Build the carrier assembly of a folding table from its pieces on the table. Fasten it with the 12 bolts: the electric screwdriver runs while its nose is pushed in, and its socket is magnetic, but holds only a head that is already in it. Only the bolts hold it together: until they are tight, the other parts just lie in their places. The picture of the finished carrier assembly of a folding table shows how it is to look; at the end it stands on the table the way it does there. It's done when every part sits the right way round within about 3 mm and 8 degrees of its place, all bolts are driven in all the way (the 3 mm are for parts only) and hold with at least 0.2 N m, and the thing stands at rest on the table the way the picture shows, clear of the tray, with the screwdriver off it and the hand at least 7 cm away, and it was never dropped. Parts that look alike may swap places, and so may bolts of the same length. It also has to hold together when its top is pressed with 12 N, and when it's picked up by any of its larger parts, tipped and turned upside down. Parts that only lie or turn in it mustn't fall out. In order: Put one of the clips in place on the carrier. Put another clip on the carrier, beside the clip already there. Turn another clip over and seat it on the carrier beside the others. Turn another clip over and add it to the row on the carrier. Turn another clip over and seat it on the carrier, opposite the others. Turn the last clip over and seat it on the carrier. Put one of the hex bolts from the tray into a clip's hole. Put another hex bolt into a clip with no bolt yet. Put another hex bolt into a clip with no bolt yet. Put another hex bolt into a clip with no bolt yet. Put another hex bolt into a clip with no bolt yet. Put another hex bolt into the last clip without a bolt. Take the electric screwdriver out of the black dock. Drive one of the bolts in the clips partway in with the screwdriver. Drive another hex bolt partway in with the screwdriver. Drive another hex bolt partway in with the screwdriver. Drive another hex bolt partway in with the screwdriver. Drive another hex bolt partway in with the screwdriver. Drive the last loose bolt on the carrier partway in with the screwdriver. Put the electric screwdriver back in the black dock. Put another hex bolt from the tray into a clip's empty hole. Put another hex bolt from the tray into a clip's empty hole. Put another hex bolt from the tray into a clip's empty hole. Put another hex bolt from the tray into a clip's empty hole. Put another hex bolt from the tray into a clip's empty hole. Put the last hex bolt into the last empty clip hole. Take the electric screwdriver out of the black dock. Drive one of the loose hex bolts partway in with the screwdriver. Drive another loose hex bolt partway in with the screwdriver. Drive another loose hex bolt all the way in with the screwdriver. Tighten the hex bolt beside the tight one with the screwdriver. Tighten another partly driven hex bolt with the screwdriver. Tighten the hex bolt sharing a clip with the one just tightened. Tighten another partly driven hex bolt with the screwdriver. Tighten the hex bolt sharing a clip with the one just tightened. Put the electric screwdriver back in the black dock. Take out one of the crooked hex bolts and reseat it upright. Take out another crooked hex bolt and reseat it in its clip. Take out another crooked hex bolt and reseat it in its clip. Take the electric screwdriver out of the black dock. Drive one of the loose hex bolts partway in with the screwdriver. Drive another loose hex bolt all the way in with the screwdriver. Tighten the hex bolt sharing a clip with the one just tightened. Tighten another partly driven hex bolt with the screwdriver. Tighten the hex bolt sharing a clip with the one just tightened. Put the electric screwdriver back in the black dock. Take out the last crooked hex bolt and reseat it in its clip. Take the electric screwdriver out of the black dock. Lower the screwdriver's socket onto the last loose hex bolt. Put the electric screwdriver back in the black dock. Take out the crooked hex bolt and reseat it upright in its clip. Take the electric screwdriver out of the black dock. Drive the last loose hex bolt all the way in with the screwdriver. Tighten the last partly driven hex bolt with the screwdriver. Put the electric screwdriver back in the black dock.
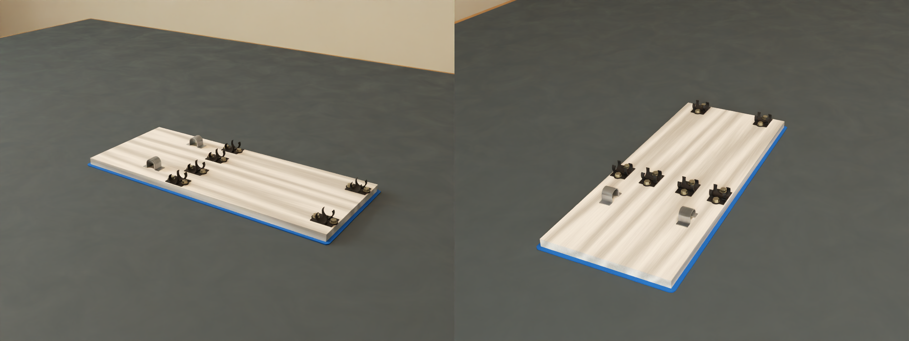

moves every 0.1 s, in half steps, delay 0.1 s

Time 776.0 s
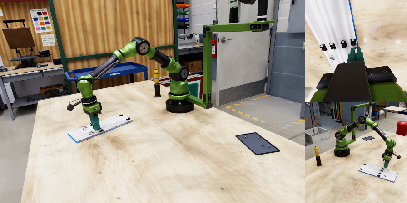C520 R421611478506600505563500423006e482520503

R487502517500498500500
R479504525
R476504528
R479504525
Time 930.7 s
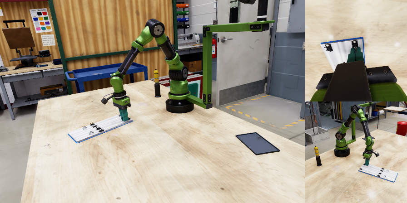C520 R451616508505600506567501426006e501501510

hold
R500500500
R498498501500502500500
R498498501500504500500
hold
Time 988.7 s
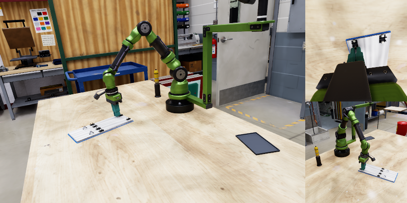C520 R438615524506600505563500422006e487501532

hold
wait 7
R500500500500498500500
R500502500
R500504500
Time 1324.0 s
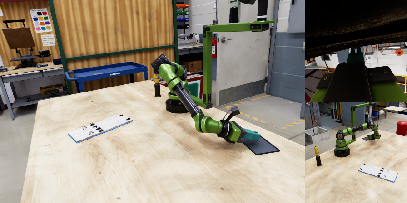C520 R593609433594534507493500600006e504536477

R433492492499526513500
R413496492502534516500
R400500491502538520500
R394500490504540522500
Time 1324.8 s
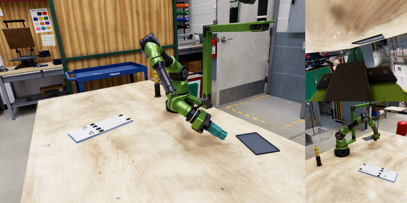C520 R555607430573558465544499590006e493513499

R396500499511542519500
R398500502513542515500
R400500505515542514500
R399500507516542515500
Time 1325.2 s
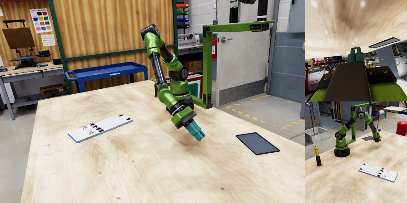C520 R532607430552570450570499572006e497505507

R398500509518540514500
R399500514519540513500
R401500517518542512500
R401500520518542512500
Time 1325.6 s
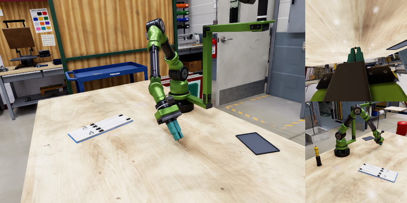C520 R511607433528581448588499547006e504499511

R400500523520542508500
R401500527522542506500
R400500533522542506500
R401500537522542504500
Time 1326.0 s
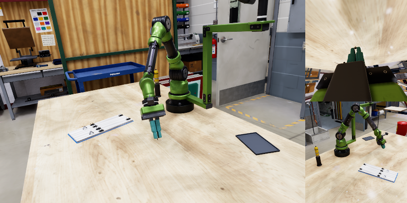C520 R489607438508589455598500518006e511498509

R403502540523544501500
R404502545522544499500
R405502546522542499500
R406502551520542498500
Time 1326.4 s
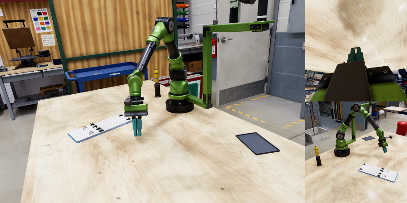C520 R468607447496595470599500486006e512501504

R407500552521542495500
R404500555520542493500
R403502558521542492500
R406502561520542490500
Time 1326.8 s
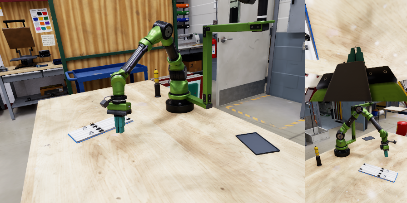C520 R448607458494599487590500457006e506507498

R410502563517542490500
R412502563516540488500
R422502556513536488500
R437502546510530490500
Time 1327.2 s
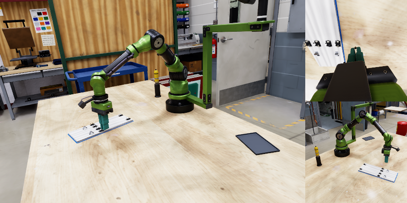C520 R429607472501600501573500432006e493518495

R458508528506518495500
R477514516503508498500
R492516506502504499500
R497514500
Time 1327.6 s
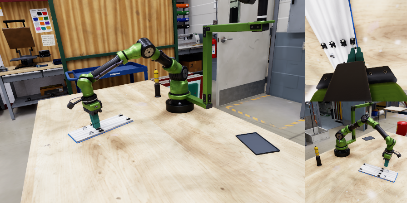C520 R421609477505600505564501423006e487523495

R499508498
hold
hold
R500500500
hold
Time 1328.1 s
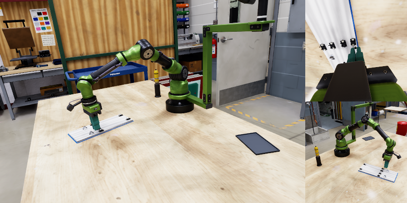C520 R421611477505600505564501423006e487523494

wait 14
R498500501
R496500505
R493502510
R485504521
R478504528
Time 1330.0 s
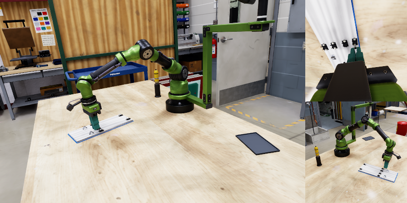C520 R419611480505600505564501423006e485524495

R477504529
R480504524
R489506515
R496508508
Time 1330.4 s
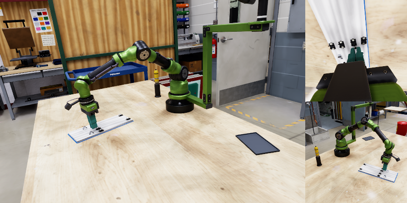C520 R415612485505600505564501423006e482525497

R500510503
R498512501
R500510500
hold
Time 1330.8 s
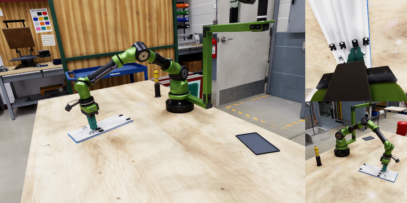C520 R415614485505600505564501423006e482526497

hold
hold
R500500500
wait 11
R499500498500496500500
R499500498500494500500
R502500499500492500500
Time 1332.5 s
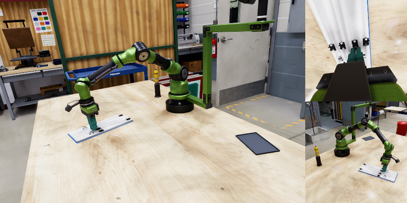C520 R415614485505600505565501424006e482526497

R502500499500494500500
R502502499500496500500
R500504500
R500506500
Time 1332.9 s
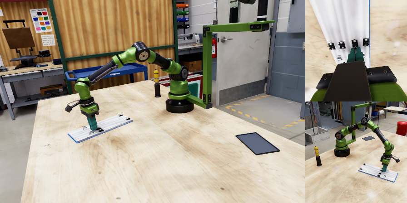C520 R415615485505600505568501427006e482526497

hold
R500502500
hold
hold
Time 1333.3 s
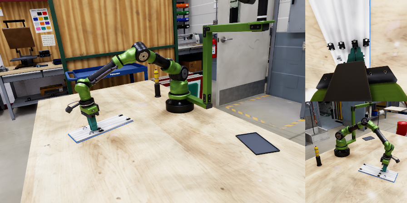C520 R415615485505600505568501427006e482526497

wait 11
R500500500500502500500
R500502500
R500504500
R500504500
R500504500
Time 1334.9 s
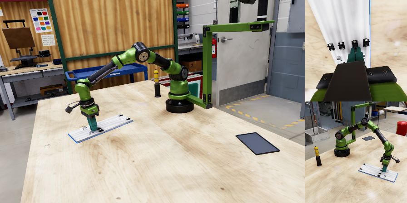C520 R415616485505600505567501426006e482526497

R500504500
hold
hold
hold
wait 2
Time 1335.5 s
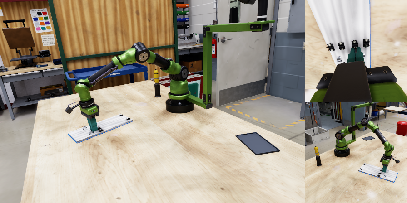C520 R415616485505600505567501426006e481527497

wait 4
R500502500500500500514
R500500500500500500507
hold
hold
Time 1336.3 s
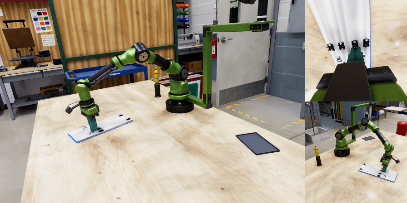C520 R415616485505600505567501426013e481527497

hold
R500498500
R500496500
R500490500
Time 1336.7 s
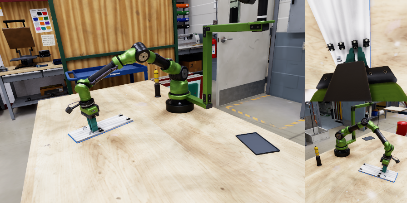C520 R415616485505600505567501426013e482526497

R499484498
R499484498
R499490498
R499494498
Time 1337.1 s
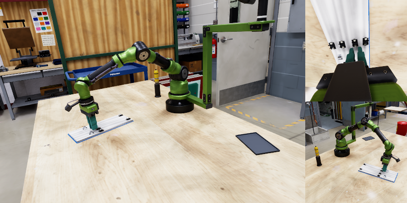C520 R415613485505600505567501426013e482525497

R500498500
hold
hold
Re503504493
hold
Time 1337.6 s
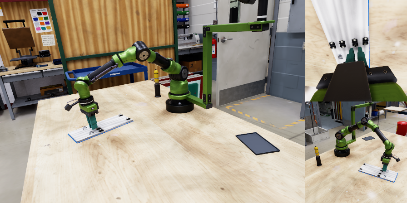C520 R415613485505600505567501426013e482526497

hold
hold
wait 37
R500494500
R500488500
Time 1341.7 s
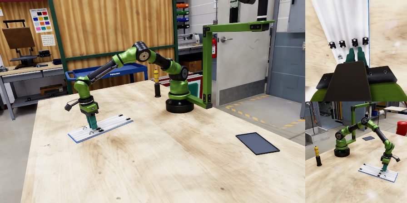C520 R415612485505600505567501426013e483526496

R500480500
R506476501
R524484502497502502500
R542498504495504504500
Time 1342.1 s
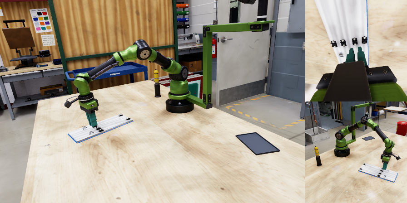C520 R417608485504600504567500426013e485522497

R554510503495506506500
R554514503495506506505
R541510502
R523504501498502501500
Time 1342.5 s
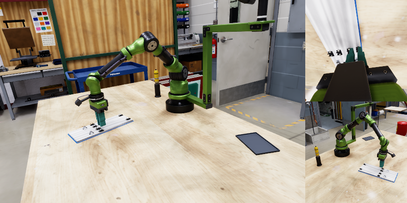C520 R427610485500600501564500423013e494514497

R510502500
hold
hold
hold
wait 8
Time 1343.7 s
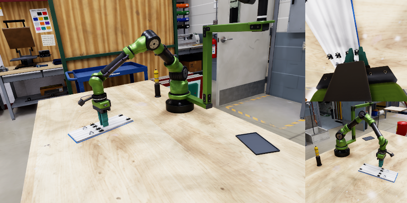C520 R429611485500600500564500423018e495514497

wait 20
R499500498
R496500498
R490502493
R479504485
R472508478
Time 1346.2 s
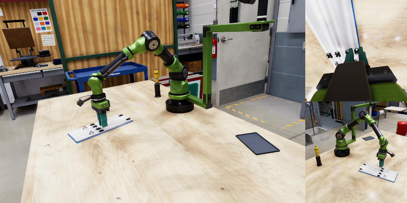C520 R426611484500600500564500423018e493516496

R468508476
R472508478
R479506485
R489504491
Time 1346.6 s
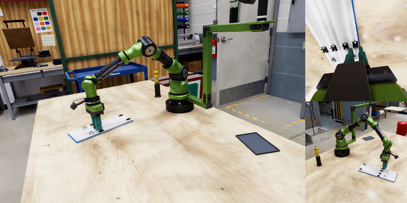C520 R421613479501600500564500423018e489521495

R495508496
R499510498
R500508500
hold
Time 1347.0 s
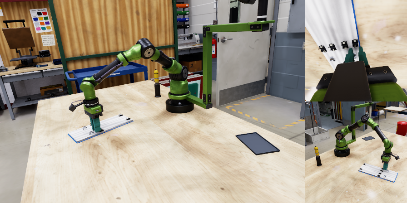C520 R420614479500600500564500423018e488522494

R500502500
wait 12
R501500502500502500500
hold
R501502502500502500500
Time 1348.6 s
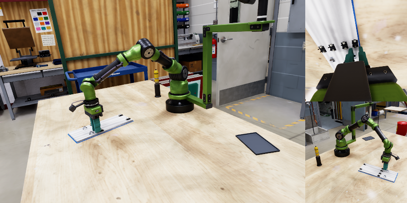C520 R420615479500600500563500422018e488522494

R500506500
R500508500
R500508500
hold
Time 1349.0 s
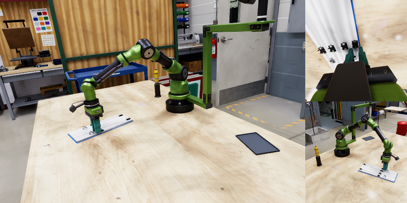C520 R420616479500600500563500422018e488523494

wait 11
R500500500500500500497
R500500500500500500509
hold
R500500500500500500509
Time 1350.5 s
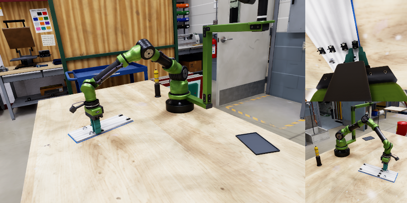C520 R420616479500600500563500422015e488523494

R500500500500500500497
hold
hold
R500500500500500500497
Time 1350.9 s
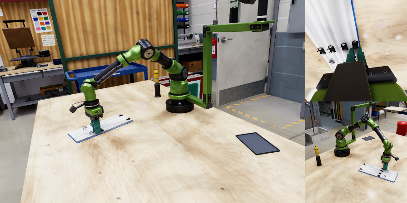C520 R420616479500600500563500422012e488523494

hold
R500500500500500500497
hold
hold
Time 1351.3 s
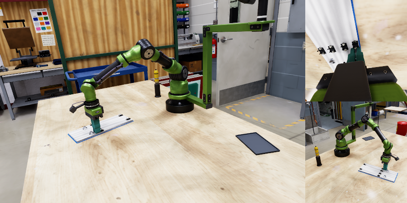C520 R420616479500600500563500422006e488523494

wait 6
R500500500500500500497
hold
hold
hold
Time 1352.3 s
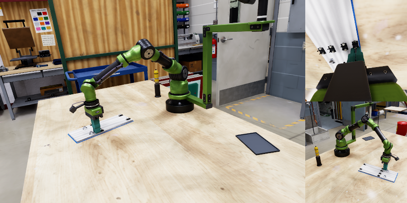C520 R420616479500600500563500422006e488523494

hold
hold
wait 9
R500498500
R500496500
